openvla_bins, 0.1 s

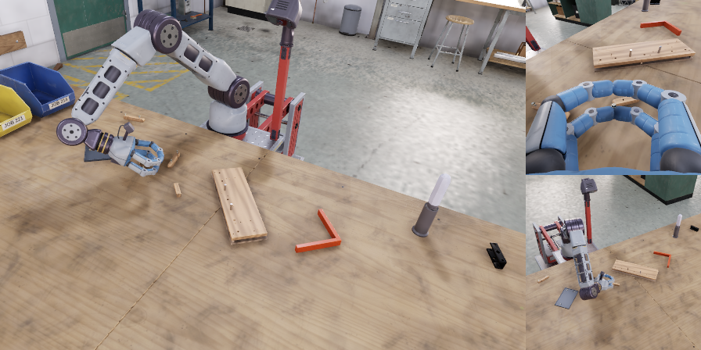R -303 -36 1136, 86 33 38, 12 61 -79, 0, tips 18 -6 130, 18 6 130, -18 6 130, -18 -5 130. Base. Camera 764, 9 -80 -59

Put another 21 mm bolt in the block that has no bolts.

138 134 123 125 152 130 0 128 128 128 128 128 128 128 128 128 128 128 128 128 128 128
